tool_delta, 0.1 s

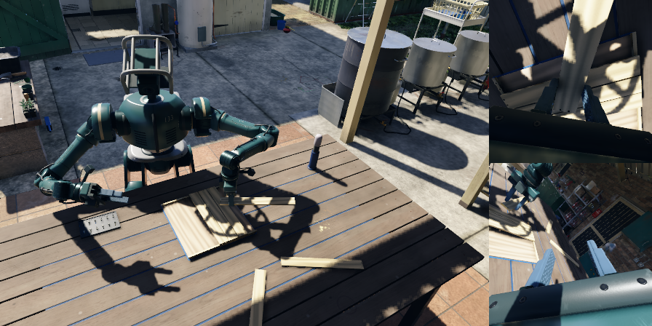R -368 860 888, 99 0 -11, -5 -87 -50, 54. L 8 1017 1067, 8 100 3, -2 3 -100, 39. Base. Camera 1104, 4 61 79, 100 -6 0

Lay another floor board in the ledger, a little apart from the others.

R500501500500500500500 L450495502501500533489 B500500500
